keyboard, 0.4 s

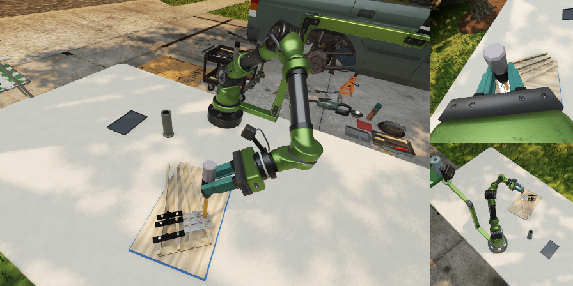R 17 382 261, -87 49 -6, -1 10 100, 29. Camera 562, 6 69 72, 100 -8 0

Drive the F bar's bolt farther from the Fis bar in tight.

> f7 x29
